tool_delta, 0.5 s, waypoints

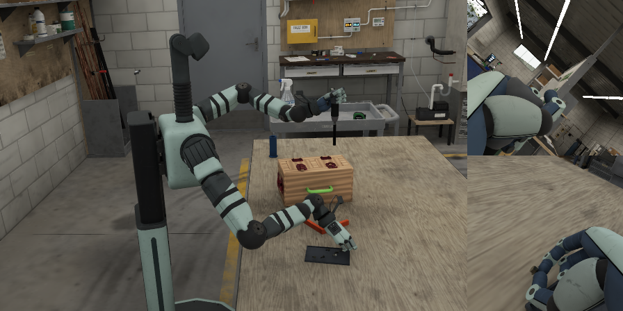R 367 870 1396, 52 84 12, 22 0 -97, 0, tips 16 34 90, 17 46 91, 6 38 53, -8 36 47. L 394 407 1712, 53 -29 -80, -76 25 -60, 0, tips 33 -53 86, 17 -30 65, 4 -27 62, -7 -25 57. Base. Camera 892, -2 34 94, 100 5 0

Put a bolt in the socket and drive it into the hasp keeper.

R560441480515526482501t501505497i500494497m500500500r500500500 L542512546532491510500t496490494i500494477m501489483r502488485 B500500500
